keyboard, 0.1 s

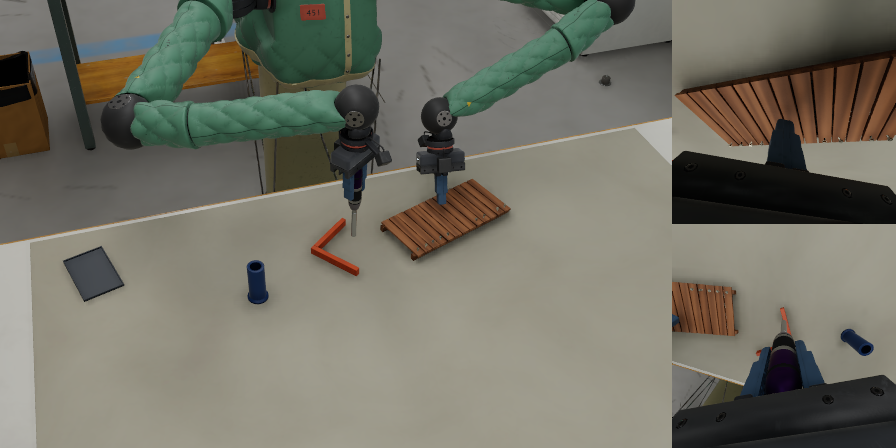R 46 1101 1305, 0 100 -1, -61 0 -80, 30. L 269 1297 1502, 7 91 -42, 99 -1 15, 0. Base. Camera 1357, 0 68 74, 100 -1 0

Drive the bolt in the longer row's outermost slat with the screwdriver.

R> d21 f4 w8 e2 x10
